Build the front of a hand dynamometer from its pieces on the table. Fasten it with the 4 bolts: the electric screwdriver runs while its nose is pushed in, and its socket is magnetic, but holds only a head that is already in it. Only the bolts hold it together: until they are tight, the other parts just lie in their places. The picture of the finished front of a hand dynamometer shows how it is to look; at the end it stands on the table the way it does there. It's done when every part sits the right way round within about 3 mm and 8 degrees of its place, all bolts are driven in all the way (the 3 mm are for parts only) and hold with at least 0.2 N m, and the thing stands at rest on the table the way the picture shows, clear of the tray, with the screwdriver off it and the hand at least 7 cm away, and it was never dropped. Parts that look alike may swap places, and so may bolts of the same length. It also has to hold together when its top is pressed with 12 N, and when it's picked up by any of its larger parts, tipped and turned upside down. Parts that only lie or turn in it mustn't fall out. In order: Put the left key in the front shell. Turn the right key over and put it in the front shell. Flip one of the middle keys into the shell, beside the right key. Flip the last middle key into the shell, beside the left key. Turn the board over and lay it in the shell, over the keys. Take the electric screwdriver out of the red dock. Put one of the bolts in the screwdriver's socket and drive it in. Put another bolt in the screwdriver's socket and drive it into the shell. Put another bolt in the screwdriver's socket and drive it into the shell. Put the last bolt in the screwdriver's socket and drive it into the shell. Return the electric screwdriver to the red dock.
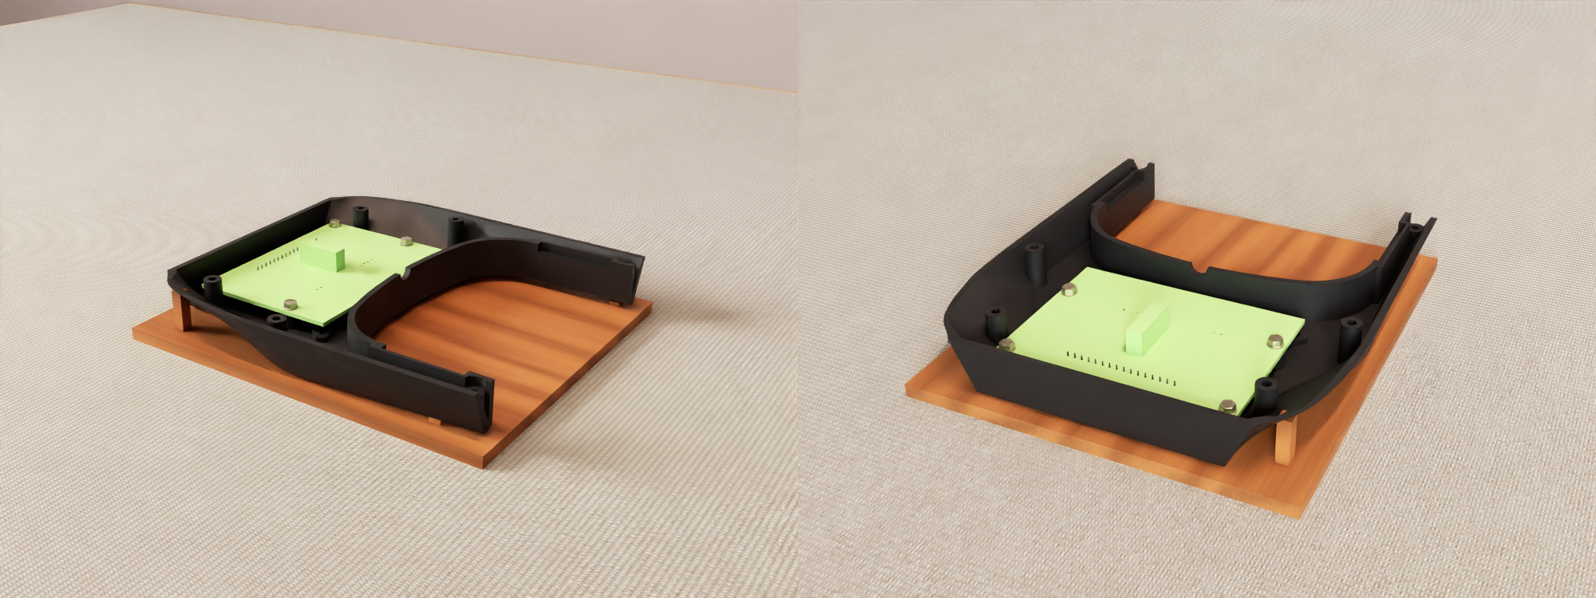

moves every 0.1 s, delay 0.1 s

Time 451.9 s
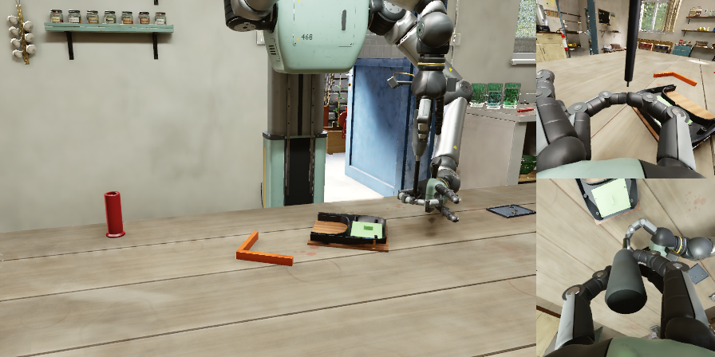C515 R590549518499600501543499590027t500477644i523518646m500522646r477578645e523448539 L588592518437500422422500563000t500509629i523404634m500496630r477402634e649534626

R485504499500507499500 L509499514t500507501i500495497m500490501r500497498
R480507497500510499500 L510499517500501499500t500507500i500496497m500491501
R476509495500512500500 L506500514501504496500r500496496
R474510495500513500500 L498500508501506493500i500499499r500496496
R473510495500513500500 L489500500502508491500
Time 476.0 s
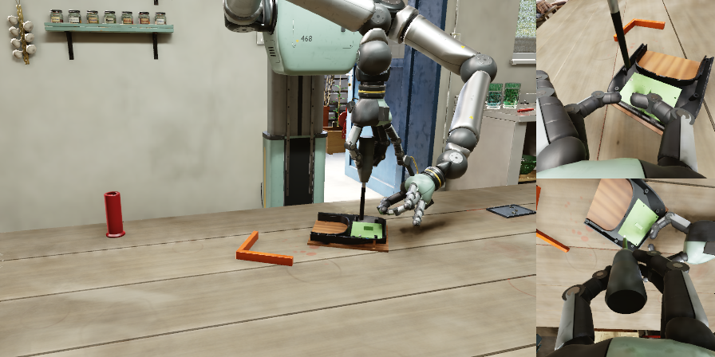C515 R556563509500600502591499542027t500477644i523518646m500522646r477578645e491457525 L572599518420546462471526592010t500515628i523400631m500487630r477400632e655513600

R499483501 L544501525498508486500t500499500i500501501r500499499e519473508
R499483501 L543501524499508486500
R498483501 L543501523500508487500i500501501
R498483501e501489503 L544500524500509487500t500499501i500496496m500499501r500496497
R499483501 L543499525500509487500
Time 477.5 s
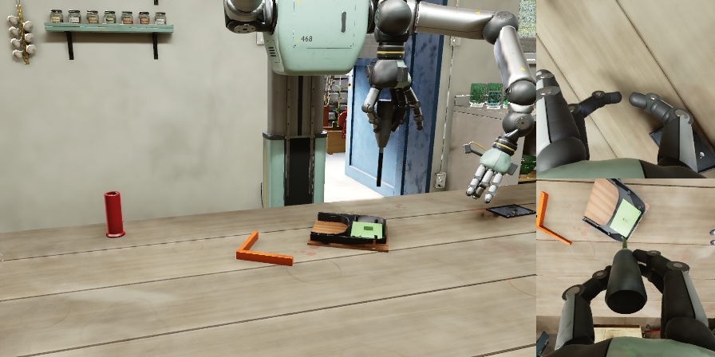C515 R567542510500600502593499538027t500477644i523518646m500522646r477578645e499446530 L645602558458591493539525589009t500514629i523401632m500487631r477398629e674483619

R533497504500505499500 L542500524503511489500i500498498
R532498505500504499500 L543500524504511489500e501500502
R528499504500504499500e532507513 L543501525504511489500
R522501504500503500500 L540502523504511490500i500497498e499502499
R514504502499502500500 L535504519503510491500
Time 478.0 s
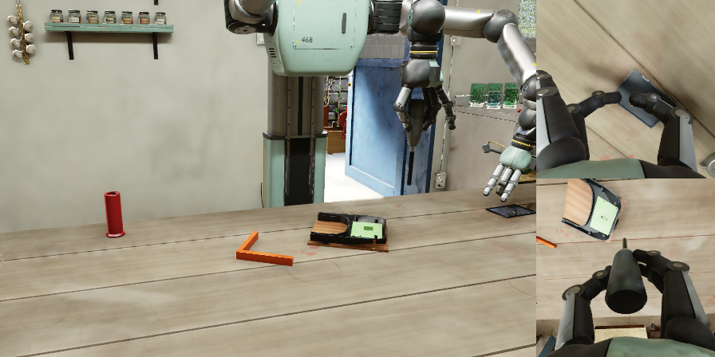C515 R585542512501600502595499530027t500477644i523518646m500522646r477578645e516450535 L669603571476597505560510579009t500514629i523400631m500487631r477397629e676481622

R506510502 L526510516503507493500i500498498e498511496
R501511501 L516514510502504496500
R498511501 L506517505501502498500
R497508501 L501515502
R498504501 L499510501
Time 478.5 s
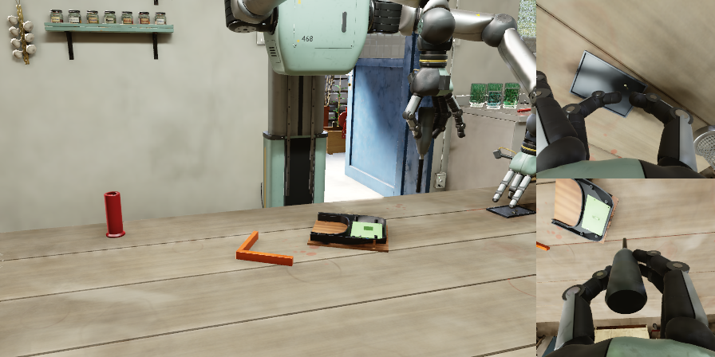C515 R590548513500600502596499528027t500477644i523518646m500522646r477578645e522453537 L683609578487598512569501572009t500514629i523397629m500487631r477397629e675485621

R498501501 L499504501500500499500
hold
hold
hold
hold
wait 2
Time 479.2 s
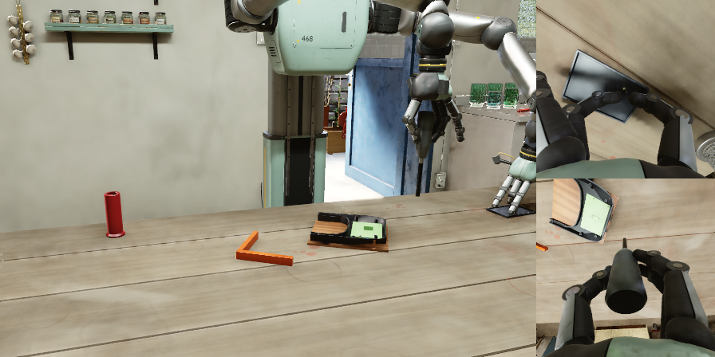C515 R590549512501600501596499528027t500477644i523518646m500522646r477578645e522454537 L683613578488599512570500572009t500514629i523397629m500487631r477397629e674487620

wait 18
L499503501500496500500
L499507500500492500500
L499508500500494500500
L499505501
L499502501
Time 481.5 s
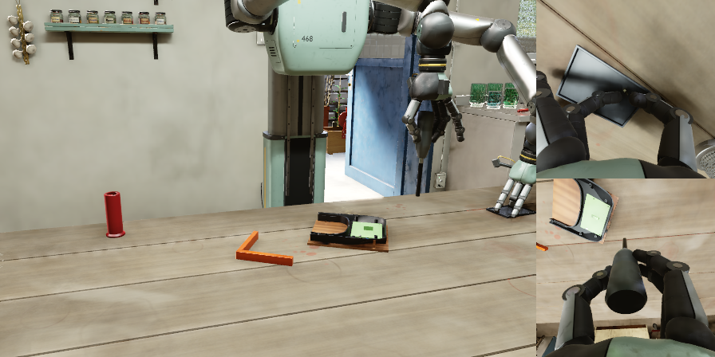C515 R590549513501600501596499528027t500477644i523518646m500522646r477578645e522454537 L683615578487598511564500577009t500514629i523397629m500487631r477397629e673489619

L499501501
hold
Lt500501500
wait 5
Lt500499501m500502501
Lt500496500m500505500
hold
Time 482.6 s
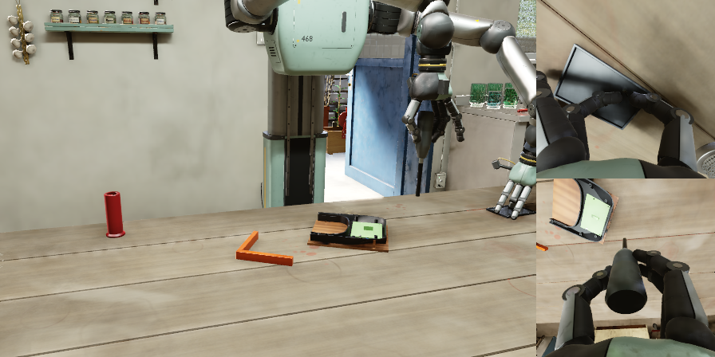C515 R590549513501600501596499528027t500477644i523518646m500522646r477578645e522454537 L683616578487598511564500577008t500514628i523397629m500488630r477397629e673490619

Lt500496500m500505500
Lt500496500m500505500
Lt500497501
Lt500497501
Lt500501500m500501500
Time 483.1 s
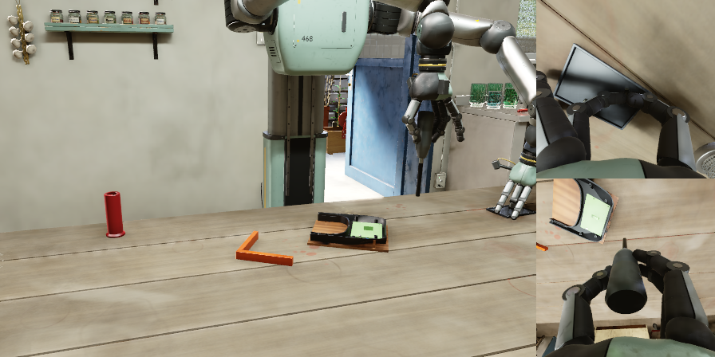C515 R590549513501600501596499528027t500477644i523518646m500522646r477578645e522454537 L683616578487598511564500577000t500509628i523397629m500494630r477397629e673490619

L498500501t500500499i500503503m500503498r500503503
Li500506505r500506505
Lt500499500
Lm500503499r500504503
Li500504503r500505504
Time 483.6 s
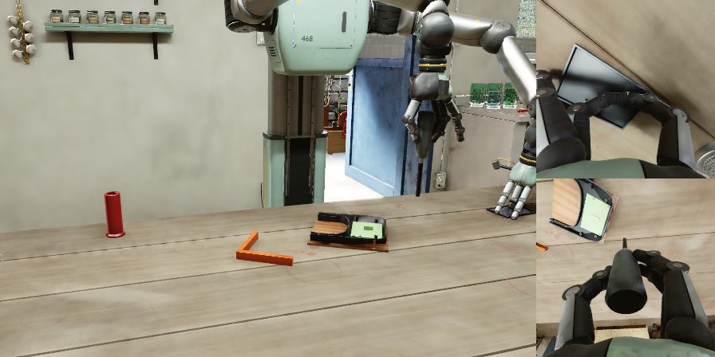C515 R590549512501600501596499528027t500477644i523518646m500522646r477578645e522454537 L683616578487598511564500577000t500510628i523401632m500495630r477399631e673490619

Li500504503r500506505
L499499502t500497499m500505498r500506505
L499497502t500495497i500505504m500508495r500506505
L499495502t500494496i500507504m500510494r500506505
L499492502i500507504r500506505
